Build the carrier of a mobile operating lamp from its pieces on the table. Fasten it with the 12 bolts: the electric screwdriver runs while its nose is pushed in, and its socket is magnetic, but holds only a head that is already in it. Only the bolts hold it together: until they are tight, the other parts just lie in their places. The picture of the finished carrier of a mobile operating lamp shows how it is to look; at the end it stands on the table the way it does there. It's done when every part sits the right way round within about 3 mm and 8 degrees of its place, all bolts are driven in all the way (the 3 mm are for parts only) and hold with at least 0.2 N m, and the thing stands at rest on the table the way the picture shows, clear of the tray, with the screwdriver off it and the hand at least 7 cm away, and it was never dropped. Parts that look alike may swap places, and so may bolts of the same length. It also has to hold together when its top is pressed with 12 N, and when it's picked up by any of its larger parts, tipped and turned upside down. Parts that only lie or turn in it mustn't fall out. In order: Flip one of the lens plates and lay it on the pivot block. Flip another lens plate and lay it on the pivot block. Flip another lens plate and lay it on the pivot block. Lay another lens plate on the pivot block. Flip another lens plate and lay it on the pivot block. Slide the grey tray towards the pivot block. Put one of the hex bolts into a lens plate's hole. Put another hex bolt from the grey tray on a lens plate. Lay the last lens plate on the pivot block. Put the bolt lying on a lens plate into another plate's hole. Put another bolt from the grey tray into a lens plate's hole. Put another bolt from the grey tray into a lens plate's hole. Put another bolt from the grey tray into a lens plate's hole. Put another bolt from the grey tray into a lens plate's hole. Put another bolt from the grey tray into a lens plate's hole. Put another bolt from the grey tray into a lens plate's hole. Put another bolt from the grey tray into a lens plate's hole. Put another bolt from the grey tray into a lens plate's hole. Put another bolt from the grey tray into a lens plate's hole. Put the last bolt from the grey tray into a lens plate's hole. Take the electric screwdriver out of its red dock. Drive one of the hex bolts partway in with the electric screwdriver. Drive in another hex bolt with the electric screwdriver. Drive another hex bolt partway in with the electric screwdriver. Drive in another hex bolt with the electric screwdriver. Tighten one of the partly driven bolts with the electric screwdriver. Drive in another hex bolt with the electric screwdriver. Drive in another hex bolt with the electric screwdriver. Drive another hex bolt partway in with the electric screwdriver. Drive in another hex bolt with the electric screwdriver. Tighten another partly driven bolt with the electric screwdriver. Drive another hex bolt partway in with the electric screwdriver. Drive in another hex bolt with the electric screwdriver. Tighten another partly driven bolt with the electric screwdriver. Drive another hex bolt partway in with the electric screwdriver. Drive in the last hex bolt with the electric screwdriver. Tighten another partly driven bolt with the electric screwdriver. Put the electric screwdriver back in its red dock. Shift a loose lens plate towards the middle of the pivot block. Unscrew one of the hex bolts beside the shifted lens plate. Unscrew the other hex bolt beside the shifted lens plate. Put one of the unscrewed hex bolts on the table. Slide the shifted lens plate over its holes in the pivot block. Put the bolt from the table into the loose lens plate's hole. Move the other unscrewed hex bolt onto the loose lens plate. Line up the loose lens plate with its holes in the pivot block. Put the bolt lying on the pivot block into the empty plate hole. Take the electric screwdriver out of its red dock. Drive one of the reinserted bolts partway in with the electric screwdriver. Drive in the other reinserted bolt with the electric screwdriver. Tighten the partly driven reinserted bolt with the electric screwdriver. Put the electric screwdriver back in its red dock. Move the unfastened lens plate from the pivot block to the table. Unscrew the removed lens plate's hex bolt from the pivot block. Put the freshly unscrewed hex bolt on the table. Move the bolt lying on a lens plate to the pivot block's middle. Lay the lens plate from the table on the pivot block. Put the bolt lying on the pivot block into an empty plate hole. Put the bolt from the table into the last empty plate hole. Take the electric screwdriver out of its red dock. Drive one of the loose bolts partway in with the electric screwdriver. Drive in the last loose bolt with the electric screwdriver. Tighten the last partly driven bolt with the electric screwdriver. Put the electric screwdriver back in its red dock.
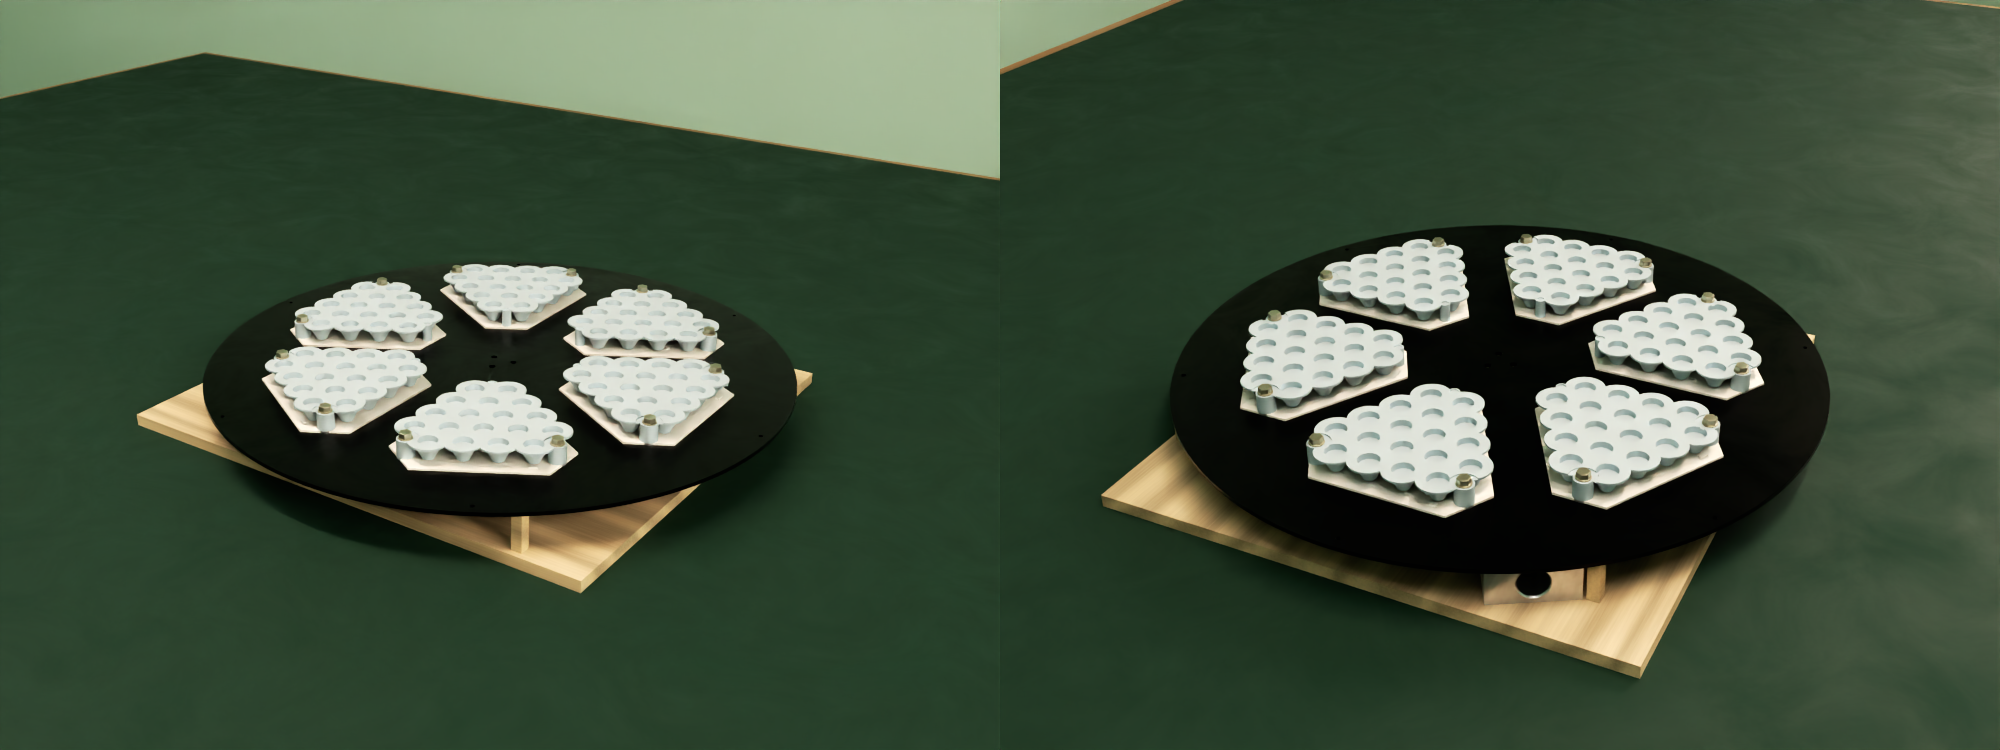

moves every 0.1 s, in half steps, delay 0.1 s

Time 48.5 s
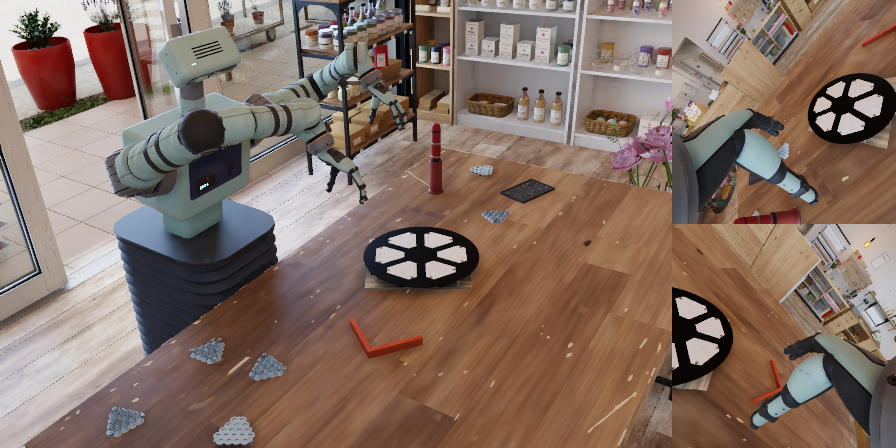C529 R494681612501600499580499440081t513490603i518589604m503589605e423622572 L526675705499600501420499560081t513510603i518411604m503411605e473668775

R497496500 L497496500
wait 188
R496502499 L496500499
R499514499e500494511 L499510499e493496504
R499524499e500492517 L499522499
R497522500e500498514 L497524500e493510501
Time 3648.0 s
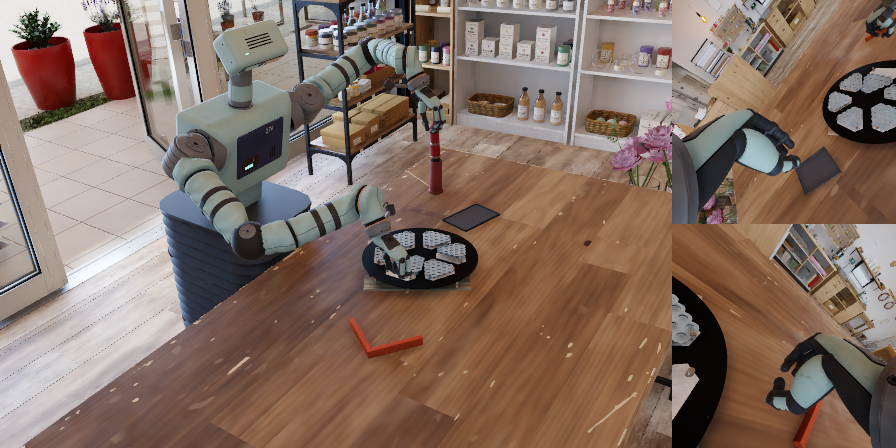C529 R521733592500600501556501417000t515530587i517543586m505537560e434699592 L557680704500600501432499574010t513473605i518449605m503450605e518647793

R492496469
R496496490500502500500
hold
Rm500500501
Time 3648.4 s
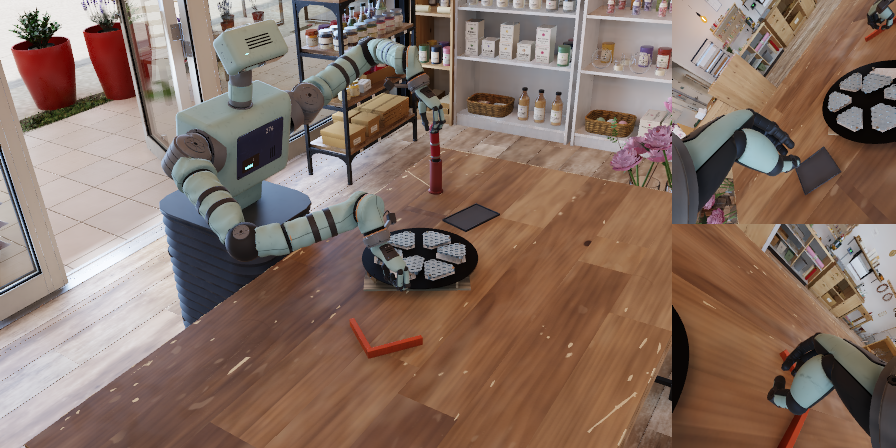C529 R520733586499600502554502416006t515526590i515553591m505537562e433698592 L557680704500600501432499574010t513473605i518449605m503450605e518647793

Rt500499501
hold
B500503500
B500510500
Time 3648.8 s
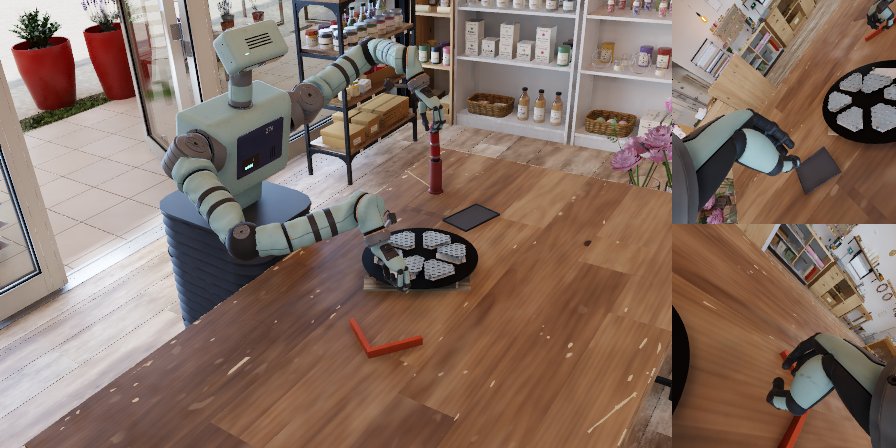C529 R520733587499600502554502416008t515525591i515554591m505537562e433698592 L557680704500600501432499574010t513473605i518449605m503450605e518647793

R499496501 B500521500
L503500509500500500500 B500532500
B500542499
B500551499
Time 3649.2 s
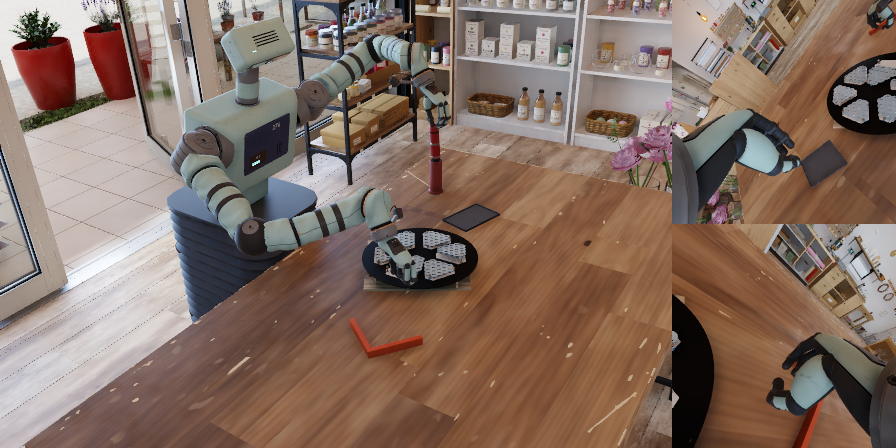C529 R528733597500600502554502416008t515525591i515554591m505537562e442698603 L565680714500600502432499574010t513473605i518449605m503450605e527647803

L500498506 B500557499
B500561499
B500564500
B500565500
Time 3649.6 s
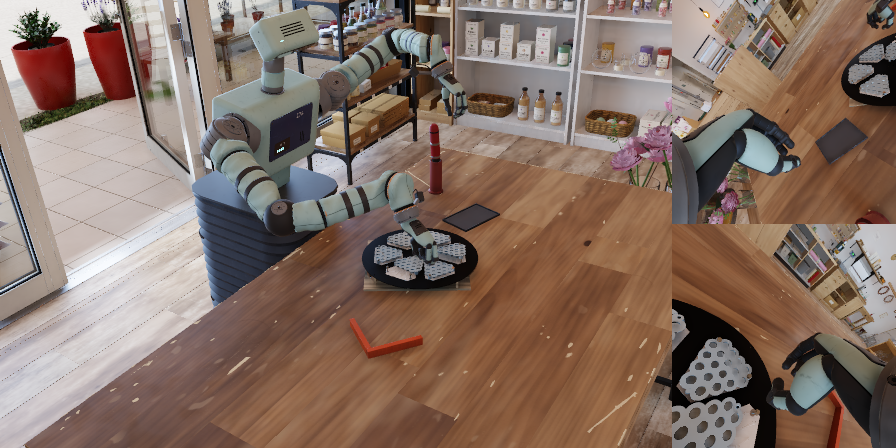C529 R544733618499600502554502416008t515525591i515554591m505537562e457698624 L582680736500600502432499574010t513473605i518449605m503450605e543647824

B500563499
B500559499
B500553499
B500546499
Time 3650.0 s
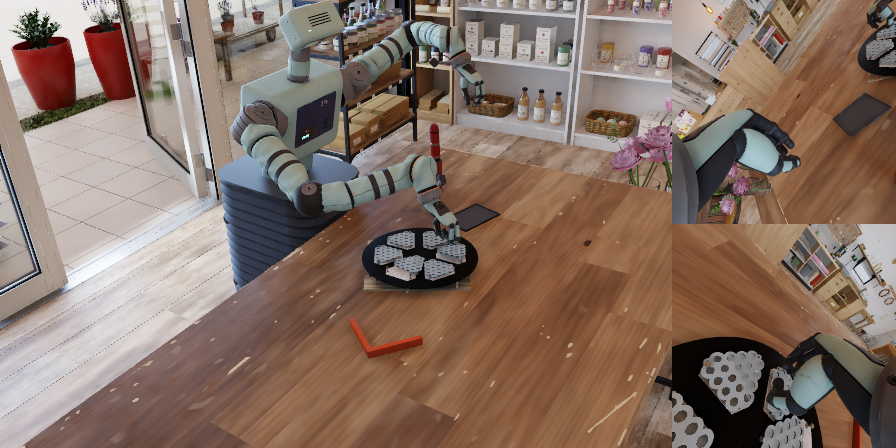C529 R560732639499600501553502415008t515525591i515554591m505537562e473698644 L598680757500600501433499574010t513473605i518449605m503450605e560647845

B500537500
R494498497 B500527500
B500516500
hold
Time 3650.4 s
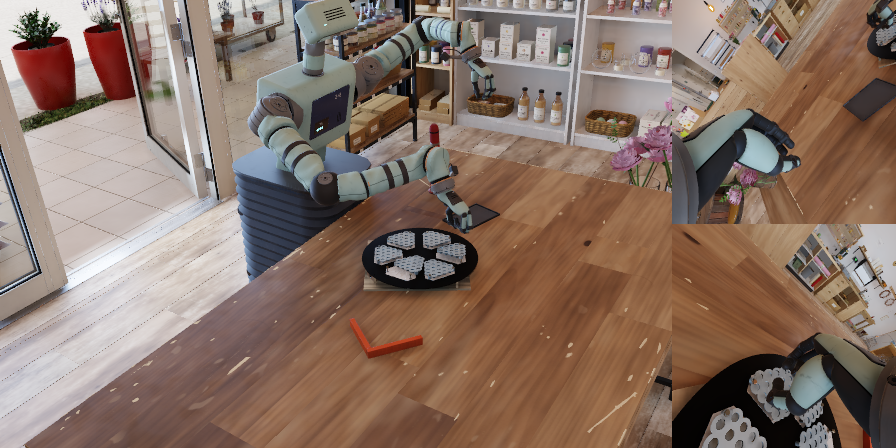C529 R568732649499600501553502415008t515525591i515554591m505537562e480698654 L606680767500600501433499574010t513473605i518449605m503450605e568648855

hold
hold
hold
hold
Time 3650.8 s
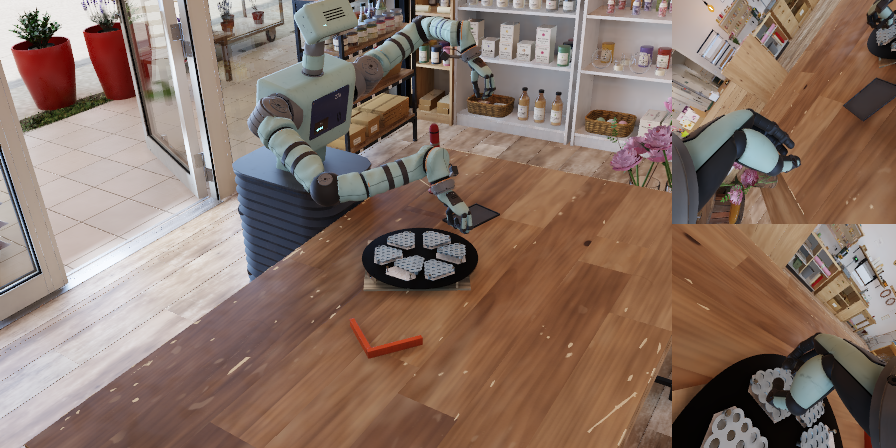C529 R567733649499600502553502415008t515525591i515554591m505537562e481698655 L605680766500600502433499574010t513473605i518449605m503450605e567647855

hold
hold
hold
hold
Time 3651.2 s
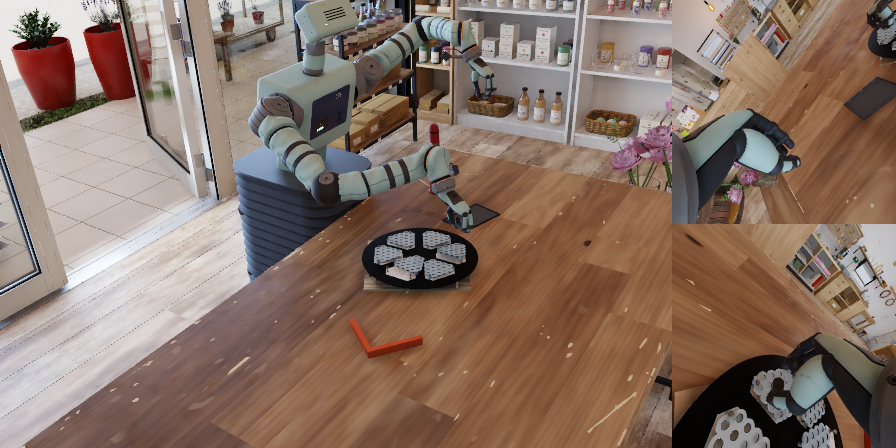C529 R568733649499600502553502415008t515525591i515554591m505537562e481698655 L606680767500600502433499574010t513473605i518449605m503450605e567647855

hold
hold
hold
hold
hold
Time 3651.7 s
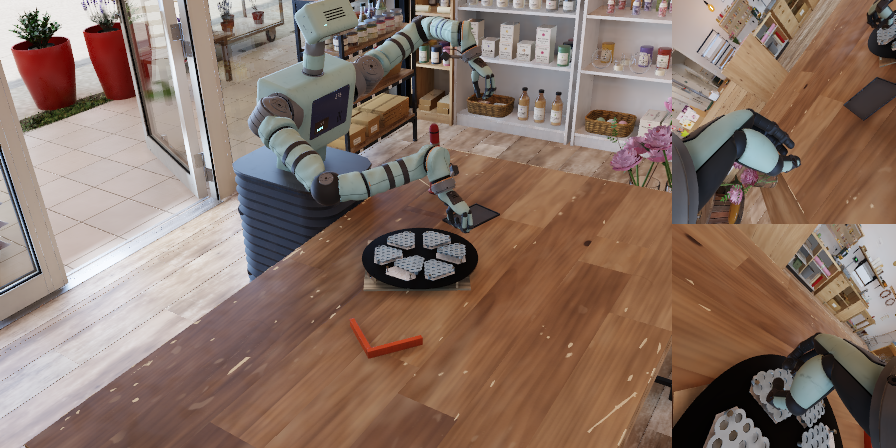C529 R567733649499600502553502415008t515525591i515554591m505537562e481698655 L606680766500600502433499574010t513473605i518449605m503450605e567647855

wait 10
R497500500500502500500
R497504500500508500500
R497510503500516500500
R497516506500524500500
